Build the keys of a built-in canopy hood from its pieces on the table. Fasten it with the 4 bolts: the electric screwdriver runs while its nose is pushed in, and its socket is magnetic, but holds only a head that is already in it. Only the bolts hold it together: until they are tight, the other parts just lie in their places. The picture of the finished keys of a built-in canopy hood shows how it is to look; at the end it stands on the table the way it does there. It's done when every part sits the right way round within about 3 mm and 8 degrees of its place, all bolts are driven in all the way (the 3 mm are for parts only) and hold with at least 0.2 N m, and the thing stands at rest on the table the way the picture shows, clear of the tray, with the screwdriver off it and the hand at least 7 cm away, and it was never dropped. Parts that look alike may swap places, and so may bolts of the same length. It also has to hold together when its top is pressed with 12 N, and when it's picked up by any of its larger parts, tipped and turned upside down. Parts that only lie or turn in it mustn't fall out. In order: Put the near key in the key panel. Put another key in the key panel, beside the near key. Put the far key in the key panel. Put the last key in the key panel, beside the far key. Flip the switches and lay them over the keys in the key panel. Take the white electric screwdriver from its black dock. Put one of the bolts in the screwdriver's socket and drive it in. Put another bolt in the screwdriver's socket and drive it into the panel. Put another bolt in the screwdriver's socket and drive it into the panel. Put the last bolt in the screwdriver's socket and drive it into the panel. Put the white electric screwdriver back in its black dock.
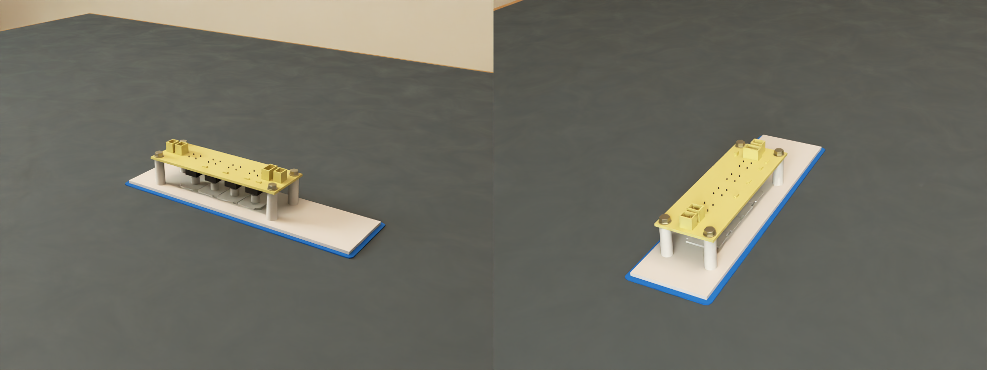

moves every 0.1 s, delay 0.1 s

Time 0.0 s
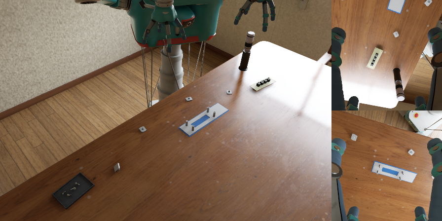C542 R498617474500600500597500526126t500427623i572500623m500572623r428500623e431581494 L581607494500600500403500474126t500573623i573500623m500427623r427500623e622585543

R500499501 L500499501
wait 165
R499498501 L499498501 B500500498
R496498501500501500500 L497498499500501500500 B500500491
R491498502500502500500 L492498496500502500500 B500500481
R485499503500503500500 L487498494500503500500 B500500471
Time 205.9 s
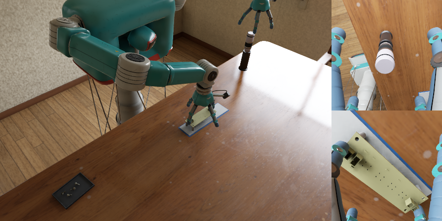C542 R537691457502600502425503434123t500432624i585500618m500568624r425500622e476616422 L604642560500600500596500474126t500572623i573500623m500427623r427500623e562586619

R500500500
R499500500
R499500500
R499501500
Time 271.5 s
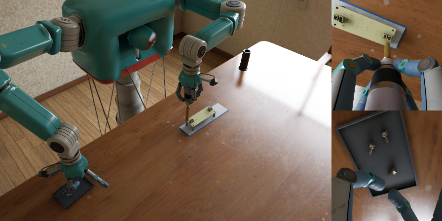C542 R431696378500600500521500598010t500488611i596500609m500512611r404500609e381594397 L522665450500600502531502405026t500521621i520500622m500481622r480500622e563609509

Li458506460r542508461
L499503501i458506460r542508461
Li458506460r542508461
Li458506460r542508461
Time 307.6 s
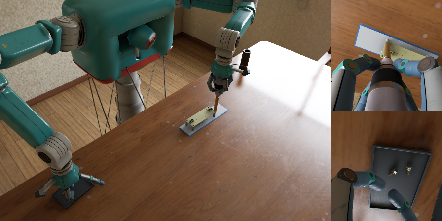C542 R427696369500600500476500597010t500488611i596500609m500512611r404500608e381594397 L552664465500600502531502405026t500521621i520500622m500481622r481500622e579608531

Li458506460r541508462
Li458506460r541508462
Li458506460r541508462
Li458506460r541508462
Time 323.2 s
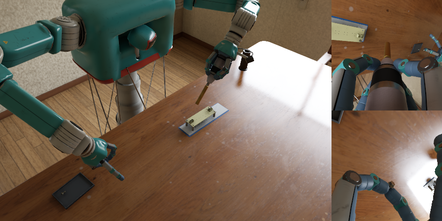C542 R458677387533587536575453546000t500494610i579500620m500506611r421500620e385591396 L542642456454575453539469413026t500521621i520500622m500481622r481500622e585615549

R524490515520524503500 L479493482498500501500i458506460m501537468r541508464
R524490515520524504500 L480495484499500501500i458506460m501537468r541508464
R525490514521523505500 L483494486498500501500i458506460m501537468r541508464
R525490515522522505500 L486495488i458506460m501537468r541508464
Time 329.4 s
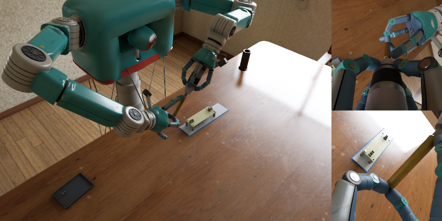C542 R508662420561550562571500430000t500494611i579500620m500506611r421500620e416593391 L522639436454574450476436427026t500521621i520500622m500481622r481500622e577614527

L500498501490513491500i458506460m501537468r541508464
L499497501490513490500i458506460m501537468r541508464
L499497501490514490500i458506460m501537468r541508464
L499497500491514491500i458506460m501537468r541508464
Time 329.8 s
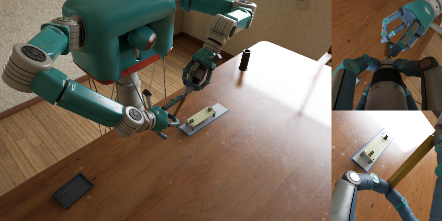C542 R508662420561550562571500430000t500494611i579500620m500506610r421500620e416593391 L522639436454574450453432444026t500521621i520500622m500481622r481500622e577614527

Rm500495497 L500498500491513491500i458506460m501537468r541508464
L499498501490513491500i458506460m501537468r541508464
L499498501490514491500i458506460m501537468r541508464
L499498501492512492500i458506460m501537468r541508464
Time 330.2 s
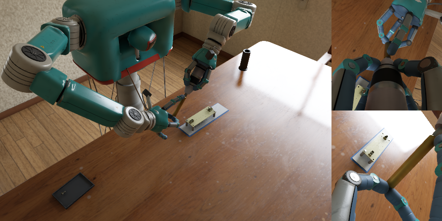C542 R508662420561550562571500430000t500494611i579500620m500506610r421500620e416593391 L522639436454573449434434464026t500521621i520500622m500481622r480500622e577615527

R499498501 L499498501495507495500i458506460m501537468r541508464
Li458506460m501537468r541508464
R499497501 Li458506460m501537468r541508464
Li458506460m501537468r541508464
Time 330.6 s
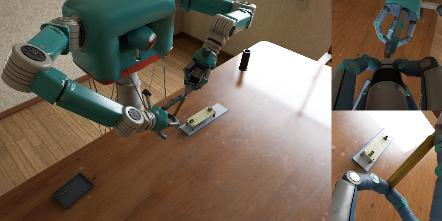C542 R508662420561550562571500430000t500494611i579500620m500506610r421500620e416593391 L522639436455573449427437474026t500521621i520500622m500481622r480500622e577615527

Rt500503498 Li458506460m501537468r541508464
Li458506460m501537468r541508464
Li458506460m501537468r541508464
Li458506460m501537468r541508464
Li458506460m501537468r541508464
L500497501i458506460m501537468r541508464
L501496502i458506460m501537468r541508464
L502494503i458506460m501537468r541508464
L502492504i458506460m501537468r541508464
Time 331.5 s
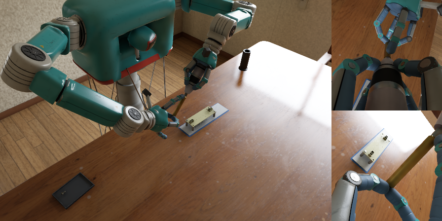C542 R508661420561550562571500430000t500494610i579500620m500506611r421500620e416593391 L522638436454573449427437474026t500521621i520500622m500481622r480500622e577615527

L503492504i458506460m501537468r541508464
L503492504i458506460m501537468r541508464
Rt500503498 L502493504i458506460m501537468r541508464
Li458506460m501537468r541508464
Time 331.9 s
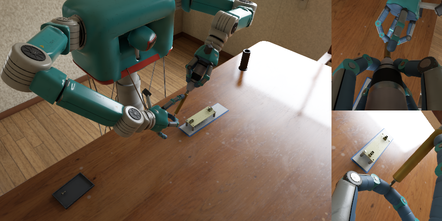C542 R508662420561550562571500430000t500495610i579500620m500505610r421500620e416593391 L524636438455573449427437474026t500521621i520500622m500481622r481500622e578614528

R499499500 Li458506460m501537468r541508464
Li458506460m501537468r541508464
Li458506460m501537468r541508464
Li458506460m501537468r541508464
Li458506460m501537468r541508464
Li458506460m501537468r541508464
Li458506460m501537468r541508464
Li458506460m501537468r541508464
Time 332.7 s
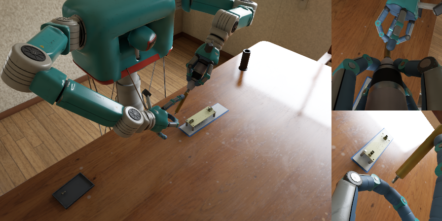C542 R507662420561550562571500430000t500495610i579500620m500505610r421500620e416593391 L524636438454573449427437474026t500521621i520500622m500481622r481500622e578614529

Li458506460m501537468r541508464
Li458506460m501537468r541508464
Li458506460m501537468r541508464
Li458506460m501537468r541508464
Li458506460m501537468r541508464
Li458506460m501537468r541508464
Li458506460m501537468r541508464
Li458506460m501537468r541508464
Li458506460m501537468r541508464
R498499500t500502499i501500499m500497498r499500499 L500497502i458506460m501537468r541508464
R495499497t500499500i507500496m500500499r493500496 L500496502i458506460m501537468r541508464
R491498493t500495501i513500492m500505501r489500493 L501495502i458506460m501537468r541508464
R487498488t500493501i514500491m500507501r489500493 L502494503i458506460m501537468r541508464
R482499485497498499500i511500491r489500492 L503495505502498500500i458506460m501537468r541508464
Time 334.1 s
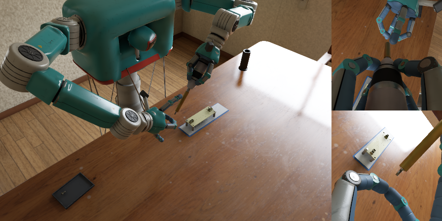C542 R505662418561550562571500430001t500492611i588500615m500507610r413500616e414593391 L525635438454573449427437474026t500521621i520500622m500481622r481500622e578614529

R477500483493495497500r492500494 L503496506505495501500i458506460m501537468r541508464
R474501483487491494500 L503499506509491503500i458506460m501537468r541508464
R473503483481487492500i502500498 L504502506512487504500i458506460m501537468r541508464
R472504485477483490500i502500498 L505505507515483504500i458506460m501537468r541508464
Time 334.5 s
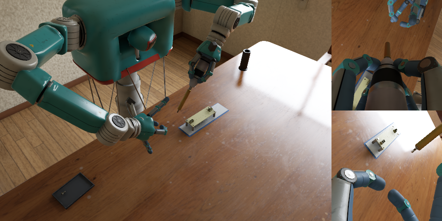C542 R495663410558554560577486438010t500488611i593500611m500512611r404500609e407592391 L526635441457576452432437461026t500521621i520500622m500481622r481500622e579612530

R471506487474480488500i502500498 L505507507517480505500i458506460m501537468r541508464
R471507488472477488500 L505509507519478505500i458506460m501537468r541508464
R471507488472476489500i502500498 L505509507518477504500i458506460m501537468r541508464
R471506487473475490500i502500498 L504509507518476503500i458506460m501537468r541508464
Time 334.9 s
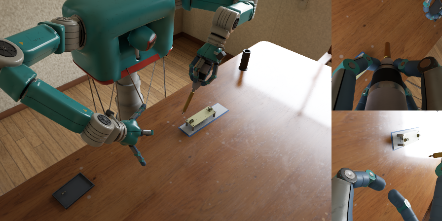C542 R483666404551567554585454476010t500488611i592500612m500512611r404500609e399591393 L529639443464585461454447429026t500521621i520500622m500481622r481500622e578608529

R471505488474473490500i502500498 L504509507517476502500i458506460m501537468r541508464
R471505488475472491500 L504508507516476502500i458506460m501537468r541508464
R471507488476471492500 L505509507516475501500i458506460m501537468r541508464
R471507487477470493500i504500497 L505509507515474500500i458506460m501537468r541508464
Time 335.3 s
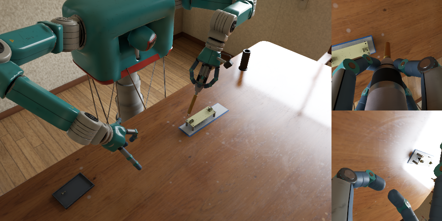C542 R471670397543579545576442530010t500488611i590500614m500512611r404500609e391590395 L531645446473592472486467407026t500521621i520500622m500481622r481500622e577605527

R471507487477470494500 L504510505514475499500i458506460m501537468r541508464
R471506488478469494500 L502512504512477499500i458506460m501537468r541508464
R471505488479467495500i503500497 L500514503510481499500i458506460m501537468r541508464
R471506488480467497500i503500497e489497506 L500514502507485499500i458506460m501537468r541508464
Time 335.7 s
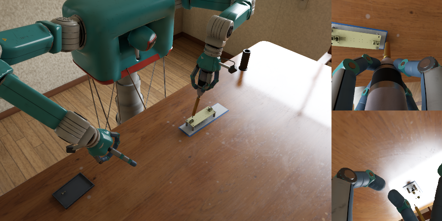C542 R458674391533588534545453576010t500488611i593500611m500512611r404500609e384590397 L533651449481597482520486403026t500521621i520500622m500481622r481500622e574603524

R471506488482467498500i503500497 L499513501504491499500i458506460m501537468r541508464
R471506488483466499500 L499510500502496500500i458506460m501537468r541508464
R470507488483465500500 L499505500i458506460m501537468r541508464
R472506488484464500500 Li458506460m501537468r541508464
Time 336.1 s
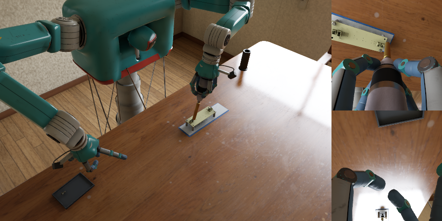C542 R446677385521595523499476597010t500488611i593500611m500512611r404500609e379590400 L533657448484598486532492405026t500521621i520500622m500481622r481500622e573604522

R472507489486464501500 Li458506460m501537468r541508464
R472509488487464503500 Li458506460m501537468r541508464
R472509487488464504500 Li458506460m501537468r541508464
R472511488489466505500 L500498501i458506460m501537468r541508464
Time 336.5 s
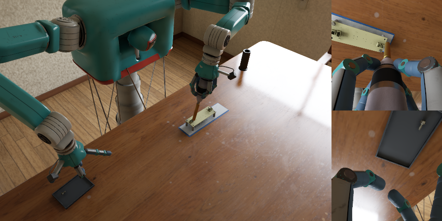C542 R434682379510599511448495585010t500488611i593500611m500512611r404500609e374591402 L533657449483598486531492405026t500521621i520500622m500481622r481500622e573605522

R473515489491471504500 Li458506460m501537468r541508464
R476518491494477504500e500501499 Li458506460m501537468r541508464
R481519492496484503500 L499497500i458506460m501537468r541508464
R488518495497490502500 Li458506460m501537468r541508464
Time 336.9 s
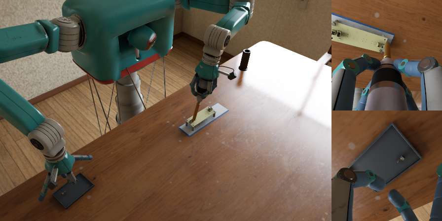C542 R423689374501600502419500558010t500488611i593500611m500512611r404500609e372592403 L533657449484598486531491405026t500521621i520500622m500481622r481500622e573605522

R493516498 Li458506460m501537468r541508464
R497511499499499500500 Li458506460m501537468r541508464
R499506500 Li458506460m501537468r541508464
R499502501500500500500 Li458506460m501537468r541508464
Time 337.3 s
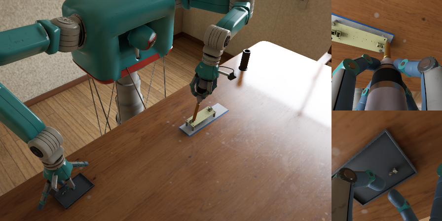C542 R420696373500600500415500553010t500488611i593500611m500512611r404500609e374593401 L533658448483598486531491405026t500521621i520500622m500481622r481500622e573605521

Li458506460m501537468r541508464
Li458506460m501537468r541508464
Li458506460m501537468r541508464
Li458506460m501537468r541508464
Li458506460m501537468r541508464
Li458506460m501537468r541508464
Li458506460m501537468r541508464
Li458506460m501537468r541508464
Li458506460m501537468r541508464
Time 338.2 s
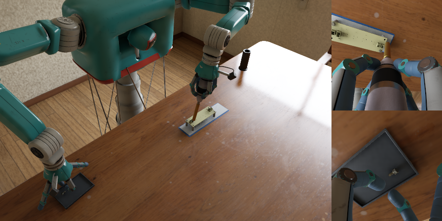C542 R420696373500600500415500553010t500488611i593500611m500512611r404500609e375594400 L533657448483598486531491405026t500521621i520500622m500481622r481500622e573605521

Li458506460m501537468r541508464
Li458506460m501537468r541508464
Li458506460m501537468r541508464
L499498501i458506460m501536468r541508464
L500500501i458506460m501536468r541508464
L500503501i458506460m501537468r541508464
L500504501i458506460m501536468r541508464
L499504501i458506460m501536468r541508464
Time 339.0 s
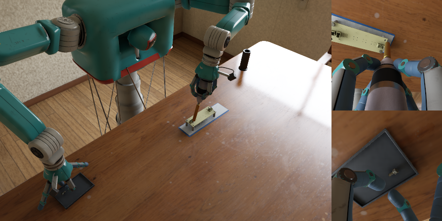C542 R420696373500600500415500553010t500488611i593500611m500512611r404500609e375594401 L533659449484598486531491405026t500521621i520500622m500481622r481500622e573605522

L499502501i458506460m501536468r541508464
L499501501i458506460m501536468r541508464
L499501500i458506460m501536468r541508464
L499501500i458506460m501536468r541508464
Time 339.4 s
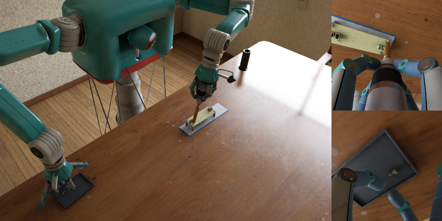C542 R420696373500600500415500553010t500488611i593500611m500512611r404500609e375594401 L533661449484598486531492405026t500521621i520500622m500481622r481500622e573606522

R500498500 L500500501i458506460m501536468r541508464
L500499501i458506460m501536468r541508464
L500499501i458506460m501536468r541508464
Li458506460m501536468r541508464
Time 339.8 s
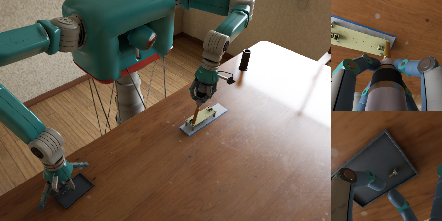C542 R420696373500600500415500553010t500488611i593500611m500512611r404500609e375594400 L533662449483598486531491405026t500521621i520500622m500481622r481500622e573607522

L499498502i458506460m501536468r541508464
L500499502i458506460m501536468r541508464
L501499502i458506460m501536468r541508464
L502499502i458506460m501536468r541508464
Li458506460m501536468r541508464
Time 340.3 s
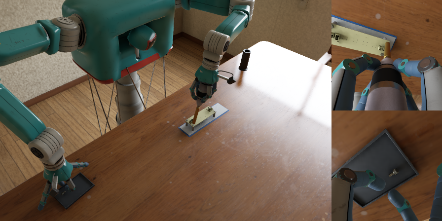C542 R420696373500600500415500553010t500488611i593500611m500512611r404500609e375594400 L533662449483598485531491405026t500521621i520500622m500481622r481500622e574607522

L498496499502499497500i458506460m501536468r541508464
L494495496505499494500i458506460m501536468r541508464
L491495493507500492500i458506460m501536468r541508464
L490496491508500492500i458506460m501536468r541508464
